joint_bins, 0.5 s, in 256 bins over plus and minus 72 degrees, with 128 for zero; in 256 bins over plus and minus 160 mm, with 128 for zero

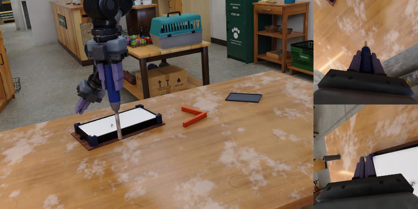R joints 58 11 -103 72 -49 -62 37, 539 -75 104, 59 -24 -77, -80 -28 -53, 6. L joints 107 62 -125 118 -69 -2 -161, 400 340 306, 0 1 -100, -83 56 0, 30. Torso joints 573. Base. Camera 405 1283 583, -12 -93 -35, -98 16 -10

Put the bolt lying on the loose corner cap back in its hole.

134 123 120 125 119 137 107 9 128 128 128 128 128 128 128 0 128 128 128 128
